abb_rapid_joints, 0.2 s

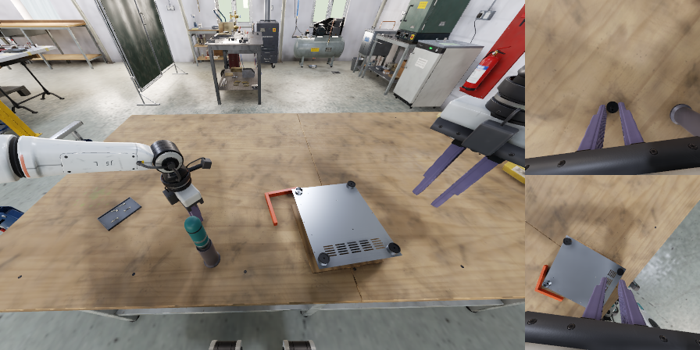R joints 125 71 -103 116 -71 102 -74, 369 -331 269, 0 0 -100, -87 -50 0, 24. L joints 96 41 -118 97 -89 65 10, 469 224 24, 0 0 -100, -70 -71 0, 26. Torso joints 328. Base. Head 0 45. Camera 151 0 539, 71 0 -71, 0 -100 0
T_ROB_R: MoveAbsJ [124.6,70.6,-103.4,116.1,-71.3,102.2,-73.7], vmax, fine, tool0;
T_ROB_R: g_MoveTo 23.8;
T_ROB_L: MoveAbsJ [95.9,41.4,-118.4,97.2,-88.6,65.4,9.7], vmax, fine, tool0;
T_ROB_L: g_MoveTo 25.7;
Set_torso [328.0];
Set_base [0.0,0.0,0.0];
Set_head [0.0,45.1];

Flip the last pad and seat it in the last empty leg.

T_ROB_L: MoveAbsJ [95.5,41.4,-118.5,97.1,-88.9,65.0,9.7], vmax, fine, tool0;
Set_base [-0.2,0.0,0.0];
